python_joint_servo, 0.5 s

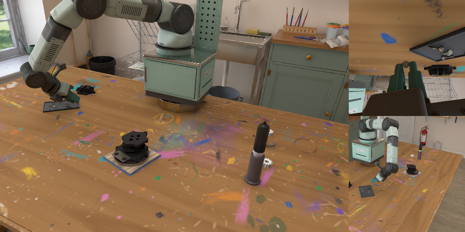R joints 25 72 -20 79 -6 69 -44, 280 -356 53, -71 5 -70, 10 -98 -17, 11. Camera 1057 463 545, -80 -37 -47, -43 90 3
arm.servo_j([0.438, 1.259, -0.344, 1.387, -0.099, 1.207, -0.773])
arm.gripper.move(0.011)

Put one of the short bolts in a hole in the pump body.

arm.servo_j([0.421, 1.084, -0.194, 1.594, -0.085, 0.991, -0.942])
arm.gripper.move(0.000)
